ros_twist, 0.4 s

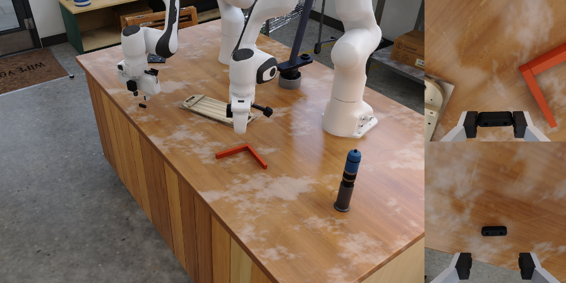R 632 -208 57, -1 0 -100, -37 93 0, 50. L 436 220 69, 0 1 -100, 64 77 1, 36. Camera 1173 1180 917, -43 -67 -60, -84 55 -2

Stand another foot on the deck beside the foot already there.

right_twist: {linear: {x: 0.000, y: 0.000, z: 0.000}, angular: {x: 0.00, y: 0.00, z: 0.00}}
right_gripper: {position: 0.050}
left_twist: {linear: {x: -0.111, y: -0.157, z: -0.004}, angular: {x: 0.01, y: 0.01, z: -0.91}}
left_gripper: {position: 0.026}
